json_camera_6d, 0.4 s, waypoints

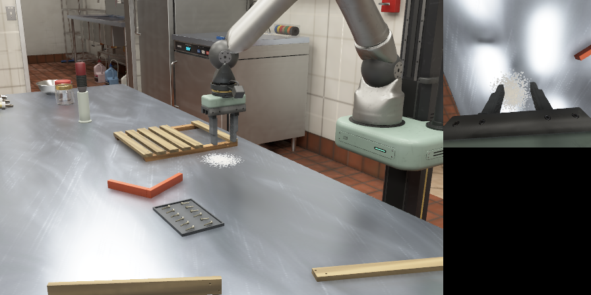R 6 -24 1331, 0 95 31, -87 15 -47, 48. Base. Camera 455, 0 -95 -30
{"arm": {"position": [0.006, -0.024, 1.331], "rotation": [0.497, 0.266, -0.826, -0.868, 0.154, -0.473], "gripper": 0.048}, "base": [0.000, 0.000, 0.000]}

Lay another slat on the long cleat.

{"arm": {"position": [0.090, 0.016, 1.224], "rotation": [0.702, 0.325, -0.634, -0.708, 0.214, -0.673], "gripper": 0.048}, "base": [0.000, 0.000, 0.000]}
